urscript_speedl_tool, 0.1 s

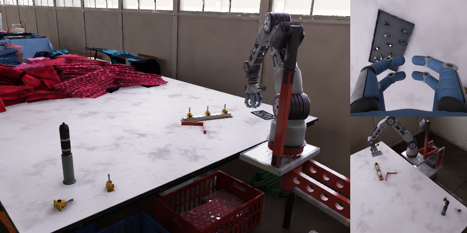R 495 581 1870, 14 99 -7, -69 4 -72, 12, tips 18 -14 131, 18 14 131, -18 14 131, -18 -14 131. Base. Camera 635, 1 33 94, 100 -2 0

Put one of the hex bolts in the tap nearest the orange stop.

speedl(in_tool([-0.037, 0.010, 0.099, 0.02, 0.11, -0.88]), a=5)
rq_move(231)
set_thumb([0.000, 0.000, 0.000])
set_index([0.000, 0.000, 0.000])
set_middle([0.000, 0.000, 0.000])
set_ring([0.000, 0.000, 0.000])
set_base([0.000, 0.000, 0.00])
